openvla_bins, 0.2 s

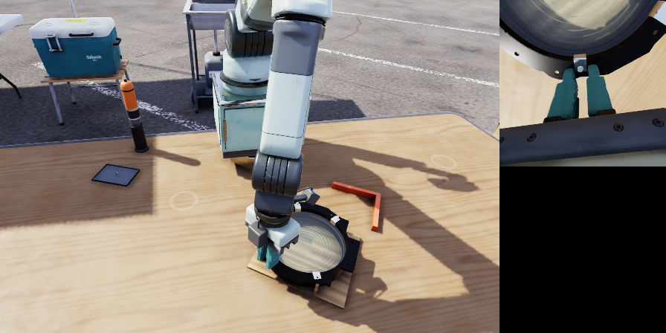R 38 185 616, -3 80 60, 66 47 -59, 16. Camera 591, 2 -79 -62

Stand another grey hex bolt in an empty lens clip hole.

128 127 128 120 121 135 43
